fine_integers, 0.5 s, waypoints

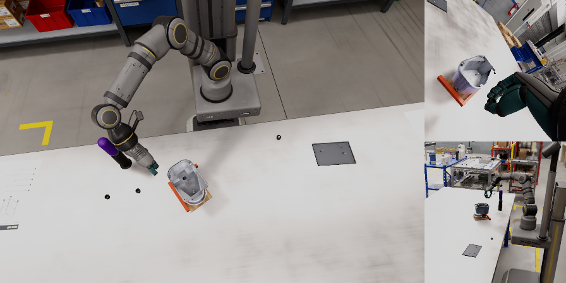R 461 -247 176, 0 -1 -100, 80 60 -1, 11, tips 13 26 105, 20 46 106, 6 52 106. Base. Camera 753 -54 870, -46 1 -89, 10 99 -4
46070,-24748,17640,14115,28051,-99,1051,1268,2595,10454,1967,4622,10551,565,5190,10621,0,0,0

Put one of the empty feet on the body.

47447,-21551,16322,13757,28207,-101,0,1256,3046,10353,2027,4581,10504,547,4827,10498,1,27,0
